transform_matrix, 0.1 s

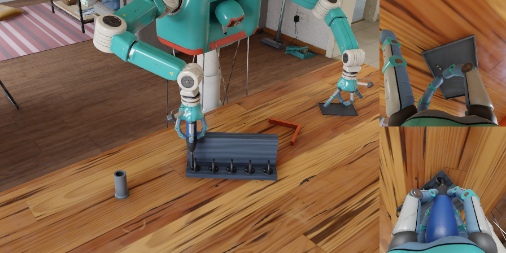R 388 -467 915, 1 0 -100, -75 66 0, 28, tips 0 -20 123, 20 0 122, 0 21 123, -22 0 122. L 509 324 782, 0 0 -100, 94 -34 -1, 5, tips 0 9 111, 95 0 110, 0 -9 111, -96 0 109. Base. Camera 1240 -1269 1702, -62 57 -54, 68 73 0
right matrix: -0.661 -0.751 0.007 0.388 -0.751 0.661 0.004 -0.467 -0.008 -0.003 -1.000 0.915; gripper: 0.028; thumb: 0.000 -0.020 0.123; index: 0.020 0.000 0.122; middle: 0.000 0.021 0.123; ring: -0.022 0.000 0.122
left matrix: 0.339 0.941 -0.005 0.509 0.941 -0.339 0.004 0.324 0.003 -0.006 -1.000 0.782; gripper: 0.005; thumb: 0.000 0.009 0.111; index: 0.095 0.000 0.110; middle: 0.000 -0.009 0.111; ring: -0.096 0.000 0.109
base: 0.000 0.000 0.000

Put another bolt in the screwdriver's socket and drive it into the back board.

right matrix: -0.661 -0.751 0.007 0.388 -0.751 0.661 0.003 -0.466 -0.007 -0.003 -1.000 0.915; gripper: 0.013; thumb: 0.001 0.012 0.101; index: -0.021 -0.002 0.086; middle: 0.002 -0.021 0.088; ring: 0.018 -0.002 0.090
left thumb: 0.000 0.009 0.112; index: 0.097 0.000 0.109; ring: -0.097 0.000 0.109
